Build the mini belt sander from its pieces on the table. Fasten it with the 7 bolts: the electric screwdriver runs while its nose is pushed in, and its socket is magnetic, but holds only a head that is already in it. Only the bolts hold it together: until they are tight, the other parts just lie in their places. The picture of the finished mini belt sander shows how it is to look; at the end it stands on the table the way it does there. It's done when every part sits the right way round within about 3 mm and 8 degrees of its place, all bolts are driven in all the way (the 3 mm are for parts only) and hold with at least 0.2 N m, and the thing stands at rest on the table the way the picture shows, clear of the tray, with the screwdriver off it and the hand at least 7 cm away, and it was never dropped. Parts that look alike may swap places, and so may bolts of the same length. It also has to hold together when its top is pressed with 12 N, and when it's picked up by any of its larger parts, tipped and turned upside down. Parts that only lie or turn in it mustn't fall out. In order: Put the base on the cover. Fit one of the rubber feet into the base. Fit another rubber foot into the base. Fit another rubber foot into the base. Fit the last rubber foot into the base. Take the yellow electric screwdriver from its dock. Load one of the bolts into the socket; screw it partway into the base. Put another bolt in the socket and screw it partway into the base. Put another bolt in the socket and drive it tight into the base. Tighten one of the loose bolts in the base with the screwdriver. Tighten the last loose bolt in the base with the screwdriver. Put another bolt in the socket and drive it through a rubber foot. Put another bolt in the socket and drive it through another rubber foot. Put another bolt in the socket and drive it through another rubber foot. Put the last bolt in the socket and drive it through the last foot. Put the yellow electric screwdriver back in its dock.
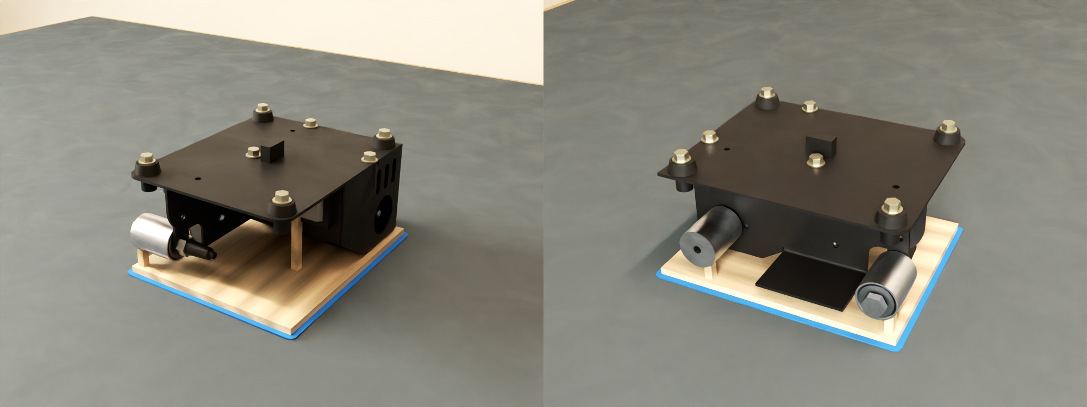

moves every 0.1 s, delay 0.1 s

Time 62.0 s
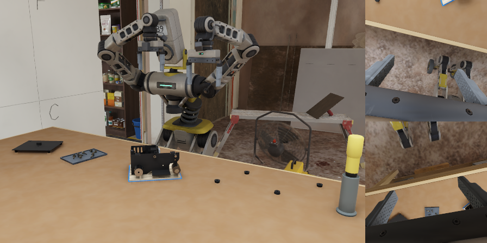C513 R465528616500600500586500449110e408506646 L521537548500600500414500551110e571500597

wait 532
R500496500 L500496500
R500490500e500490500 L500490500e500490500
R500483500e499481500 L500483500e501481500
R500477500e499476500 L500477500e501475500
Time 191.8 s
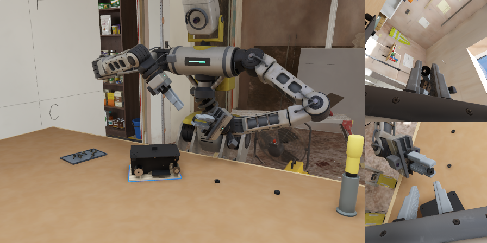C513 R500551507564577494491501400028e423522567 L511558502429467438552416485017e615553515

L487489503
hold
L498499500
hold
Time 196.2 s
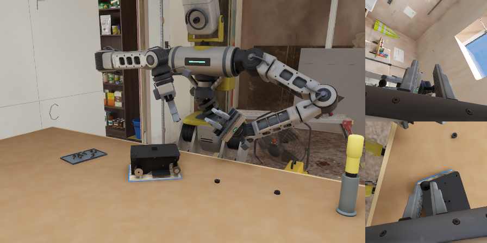C513 R496564513524597495502494400016e427515563 L525554497432456441557418495028e622545517

R490526510500493530500e530483481 L540485480
R491527509501494528500 L538485482
R493526508502495522500 L534486484
R497522504501497512500 L528488487
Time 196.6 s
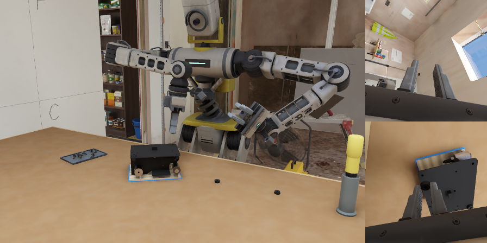C513 R492576517481598496515499401016e439508555 L542548489432456441557418495028e633527522

R499518502 L520492490500500500500
R500513501 L509496495
R500508500 L502499499
R500504500
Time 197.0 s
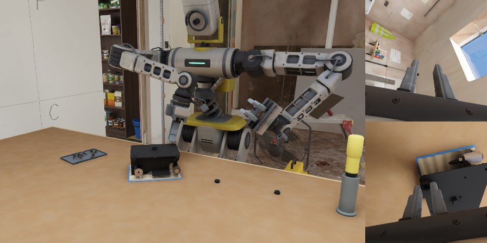C513 R491583518475597496516500401016e443511553 L549545485432456442557418495028e636517526

hold
hold
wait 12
R500501500
R500503500
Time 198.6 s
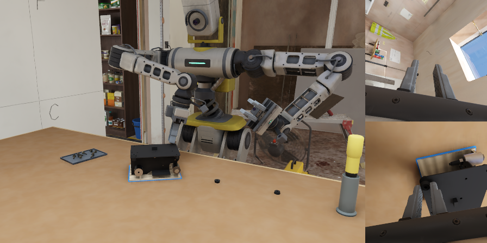C513 R491583518475597496516500401016e443511553 L549545485432456442557418495028e636517526

R500504500
R500503500
R500502500
hold
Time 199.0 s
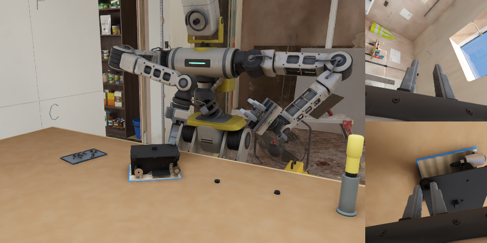C513 R491585518475597496516500401016e443512553 L549545485432456442557418495028e636517526

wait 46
R500500500500500500515
R500500500500500500512
hold
hold
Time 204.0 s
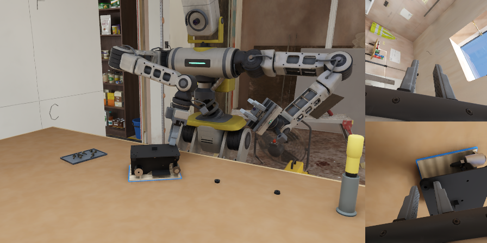C513 R491585518475597496516500401028e443512553 L549545485432456442557418495028e636517526

hold
R500494500 L496506498505500500500
R500484500 L491515496512500500500
R498474499497495496500 L487522492520499500500
R496468500491488489500 L485527488527498501500
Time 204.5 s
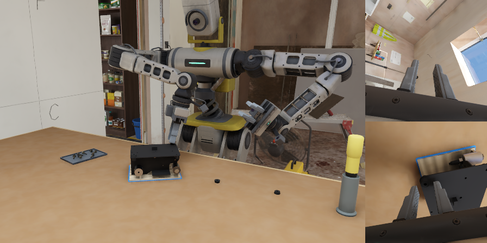C513 R491582518475597496516500401028e443510553 L547548485432461438557419488028e636519525

R493468500487483484500 L485528483532496502500
R493470500484480483500 L486528476534494502500
R493473500482480483500 L485527475534492503500
R493474501481480484500 L483526477534490504500
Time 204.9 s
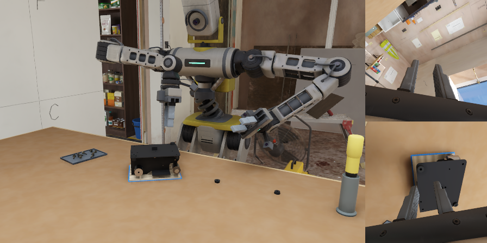C513 R488568518499597475537477410028e426506565 L541560477437491423561433457028e634523523

R492475502480481485500 L482526487533488505500
R491474502478481486500 L483526501532486505500
R490473503478482487500 L487527511531483504500
R489472504478484488500 L491527515530481504500
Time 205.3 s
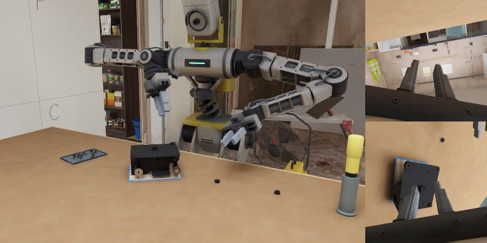C513 R485556518531581451551442436028e409512587 L533571471450527418574464443028e628531517

R489473504480487490500 L494528515529480504500
R490476503484491492500 L496530514528478503500e469523482
R493483502491494495500 L496532510525477502500
L494533504521478501500
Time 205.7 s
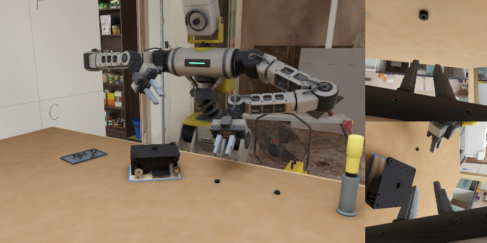C513 R480545520553558438550420467028e402517607 L530583478472560425591492459028e617543510

R499499499499500500500 L495530501515483501500
L497524500508491500500
L499518500503497500500
L500514501
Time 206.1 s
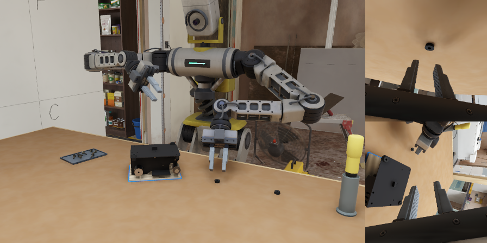C513 R479543520555555437549418471028e402518609 L528596479488576436598500482028e606551506

L500508501
L500503500
hold
hold
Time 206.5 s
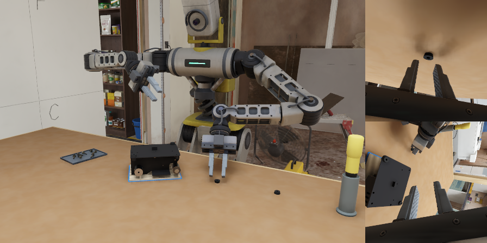C513 R479543520555555437549418471028e402518609 L528600479489577437598500482028e606552507

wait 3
L500501500
L500505499
L500508499
L500508500
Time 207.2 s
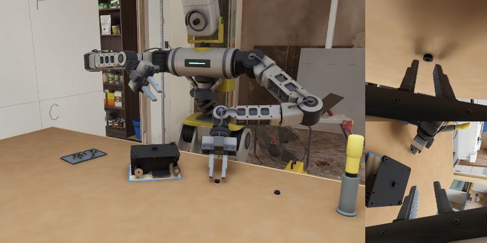C513 R479543520555555437549418471028e402518609 L528601479489577437598500482028e606553507

L500506500
hold
L500501500
L500501500500500500485
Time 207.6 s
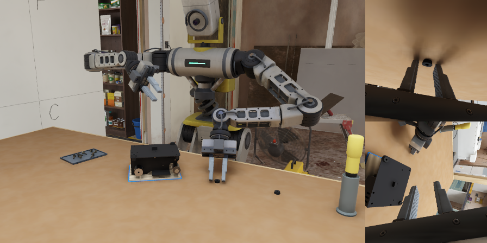C513 R479543520555555437549418471028e402518609 L528604479488577437598500482028e606553508

hold
hold
hold
hold
L500500500500500500494
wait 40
L500495500
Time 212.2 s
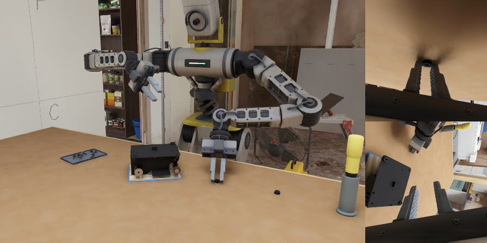C513 R479543520555555437549418471028e402518609 L528604479489576437598500482017e606553508

L500488500
L498481502502499505500
L494475506506498512500
L488473508511496520500
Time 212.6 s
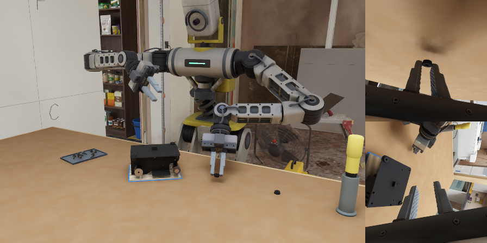C513 R479543520555555437549418471028e402518609 L527598479485577438598506483017e607552507

L483475510515494527500
L481478511519494529500
L481480511521494528500
L481483511523494527500
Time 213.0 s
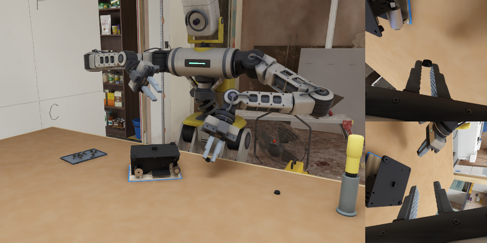C513 R479543520555555437549418471028e402518609 L520587484458579456589546498017e614546509

L483485512525494526500
L486485515527495524500
L488484519528496522500
L488484522530496520500
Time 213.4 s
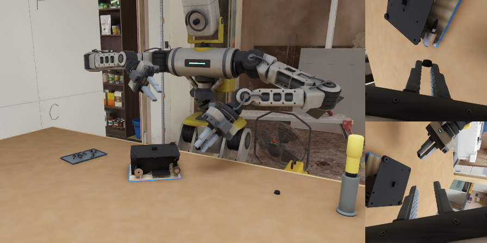C513 R479543520555555437549418471028e402518609 L513580490432571481565570529017e621541512

L487484524531497518500
L487484521532499516500
L487484518533501515500
L486482517534502513500
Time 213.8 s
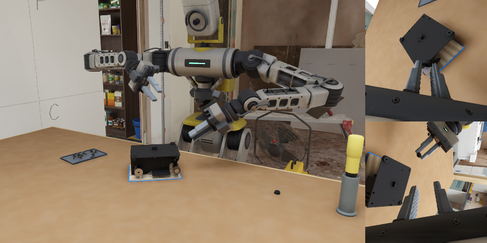C513 R479543520555555437549418471028e402518609 L508573499416554508546562564017e623539514

L485480518535503511500
R504503498 L485479518535505509500
R509507495e502499489 L484478518535507507500
R513511492 L483478517532508506500
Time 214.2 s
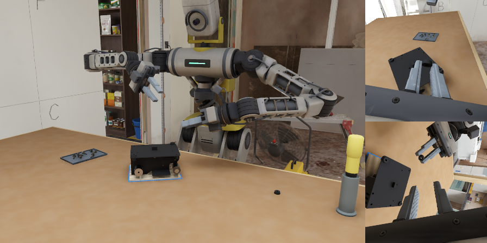C513 R481544519555555437549418471028e402518608 L501564507411529535543528586017e619547514

R516512491500499500500 L482479516527508504500
R515512493 L484483513518506502500
R511509494 L487488509508502501500
R506505497 L491493506
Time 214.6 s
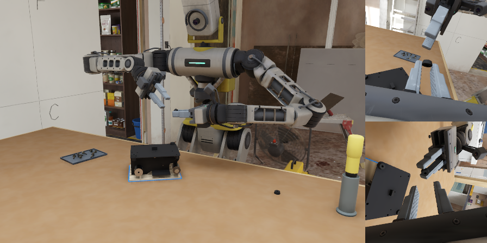C513 R487549516555555438550418471028e404520600 L494556513414509550551500586017e609555511

R503502499
hold
hold
hold
hold
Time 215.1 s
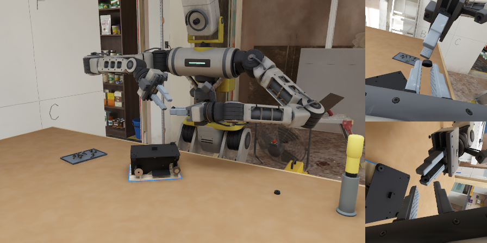C513 R488550515555555438550418471028e404521598 L492555514414509550550500586017e607556511

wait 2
R500501499
R504504497500500499500
R509507494
R509506494
R507504497
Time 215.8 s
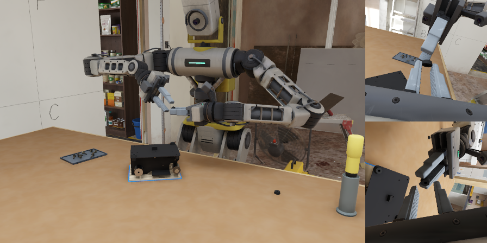C513 R490552513556555438549418471028e405522596 L492555514414509550550500586017e607556511

R504503499
hold
hold
R500500499501501500485
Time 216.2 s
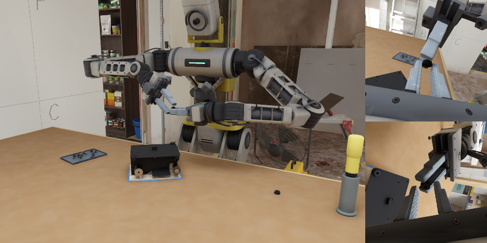C513 R492553513556555438549418471028e406523594 L492555514414509550550500586017e607556511

hold
R500500500500500500500
hold
R500500500
R500500500500500500496
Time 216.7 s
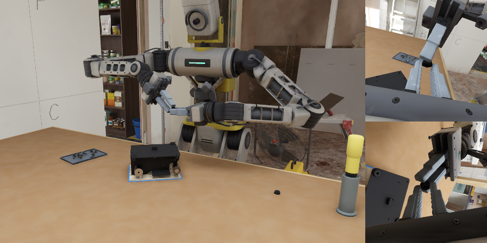C513 R492553513555555438549418470016e406523594 L492555514414509550550500586017e607556511

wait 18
L500500500500500500514
L500500500500500500511
hold
R494499502500500502500 L506504497500500499500
R485497505501499505500 L514510492501500497500e510493502
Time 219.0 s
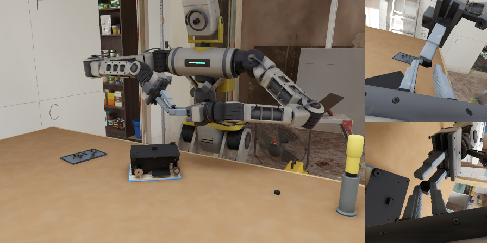C513 R492553513555555438549418470016e406523594 L492555514414509550550500586028e607556511

R476504504504498513500 L524516485503499491500
R467517500507497522500 L532521478505498483500
R464525497510496528500e504478488 L539523473507496475500
R466527496512494530500 L542523472509494469500e520465498
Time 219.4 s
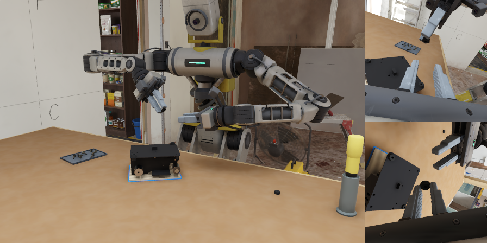C513 R482555514545568443564430468016e405517596 L502561508415519549548489587028e614550512

R467528496513493530500e512482474 L543522471509491467500
R468529497514493529500 L542521471508488465500
R470528497514492527500 L541518472507485465500
R474532497514493523500 L540519474506482466500
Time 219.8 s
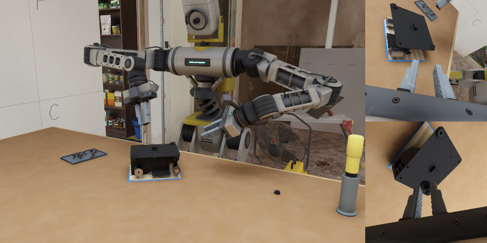C513 R467567512514591462590472467016e410510586 L521571495427553543523460589028e621536511

R481529497510495516500 L539518473504480467500
R491523499 L540517472502479468500
R497517500501500502500 L541516472501477469500
R499512500 L542516471499475470500
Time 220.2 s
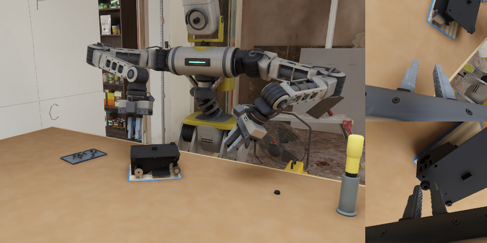C513 R458580512494597476596499472016e415511577 L538579483451582529474454585028e623530511

R500507500 L544517470496475472500
R500503500 L545518469494475474500
L543521471493477478500
L538525474493480483500
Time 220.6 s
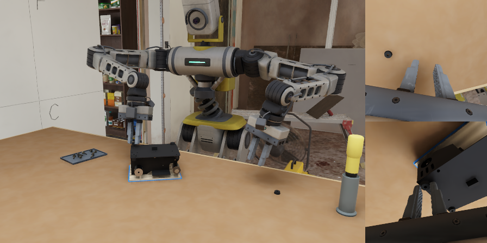C513 R458583512493597476596500472016e415512576 L558586470482598511429479568028e623528510

L527527482495486488500
L514525491497493493500
L504521497
L500515499
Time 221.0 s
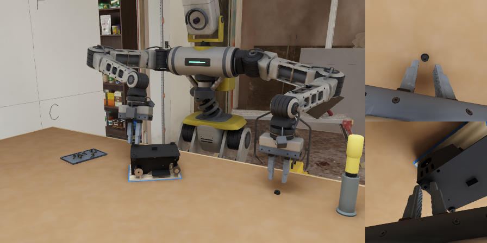C513 R458583512493597476596500471016e415512576 L570597462500600502414499551028e622531510

L500509500499500500500
hold
hold
L499500500
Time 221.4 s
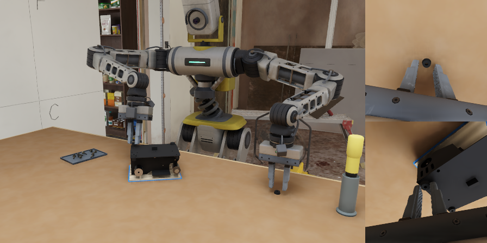C513 R458583512493597476596500471016e415512576 L570601461500600501414500551028e621532510

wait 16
R500501500
R500503500
R500504500
R500503500
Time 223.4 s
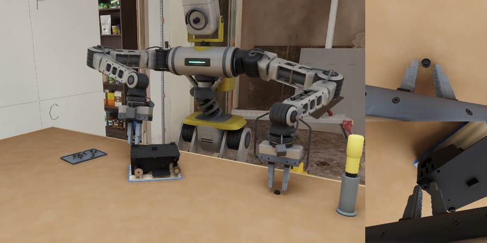C513 R458584512493597476596500471016e415513576 L570601461500600501414500551028e621532510

hold
hold
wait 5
L500502500
L500506500
